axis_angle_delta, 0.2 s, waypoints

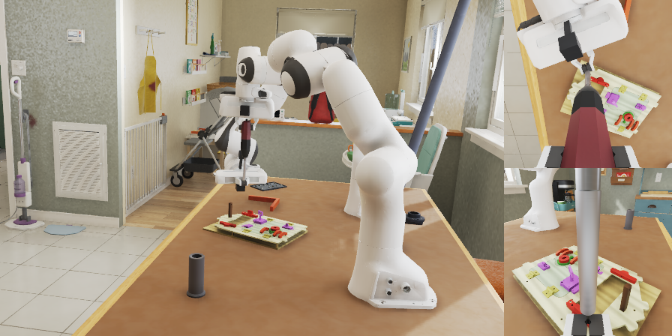R 519 -186 126, -34 94 -9, 94 34 0, 2. L 516 -174 342, 0 0 -100, -100 0 0, 34. Camera 208 1623 590, 15 -96 -22, -99 -16 4

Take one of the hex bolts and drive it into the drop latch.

right position: 0.0 0.0 0.2; rotation: 0.98 0.03 0.18 0.2; gripper: 0.0
left position: 0.0 0.1 -0.4; rotation: -0.12 0.99 0.01 0.1; gripper: 0.0
